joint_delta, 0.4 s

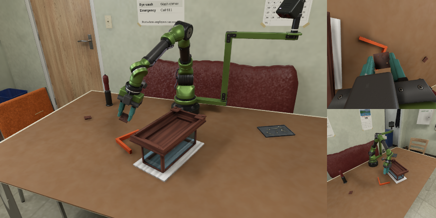R joints -16 24 -33 96 -25 63 -32, 435 -150 171, 7 -35 -93, 7 -93 36, 37. Camera 1206 332 625, -84 -33 -43, -35 94 -3

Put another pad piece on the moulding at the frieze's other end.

R474469513511586394640464
